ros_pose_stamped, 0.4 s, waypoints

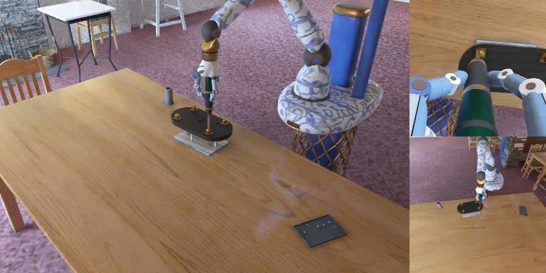R 454 -211 279, 2 1 -100, -37 -93 -2, 22, tips 0 -22 146, 17 9 146, -13 8 146. Base. Camera 1382 713 933, -59 -60 -54, -72 70 0
pose: {position: {x: 0.4544, y: -0.2107, z: 0.2788}, orientation: {x: -0.982, y: 0.188, z: -0.011, w: 0.008}}
gripper: {position: 0.0217}
thumb: {thumb_x: 0.0000, thumb_y: -0.0219, thumb_z: 0.1457}
index: {index_x: 0.0172, index_y: 0.0095, index_z: 0.1456}
middle: {middle_x: -0.0130, middle_y: 0.0076, middle_z: 0.1460}
base: {forward: 0.0000, left: 0.0000, turn_left: 0.000}

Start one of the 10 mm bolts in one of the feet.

pose: {position: {x: 0.4542, y: -0.2104, z: 0.2767}, orientation: {x: -0.982, y: 0.187, z: -0.011, w: 0.008}}
gripper: {position: 0.0069}
thumb: {thumb_x: 0.0020, thumb_y: 0.0081, thumb_z: 0.1286}
index: {index_x: -0.0184, index_y: -0.0151, index_z: 0.1122}
middle: {middle_x: 0.0159, middle_y: -0.0085, middle_z: 0.1240}
base: {forward: 0.0000, left: 0.0004, turn_left: 0.000}
